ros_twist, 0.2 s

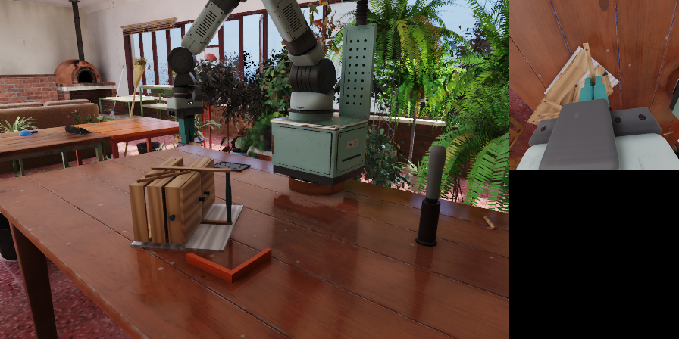R 400 -193 965, -1 0 -100, -100 3 1, 6. Camera 1039 683 1165, -70 -66 -27, -69 73 -1

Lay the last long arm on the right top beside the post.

twist: {linear: {x: 0.151, y: 0.142, z: 0.026}, angular: {x: 0.00, y: 0.00, z: -0.34}}
gripper: {position: 0.000}
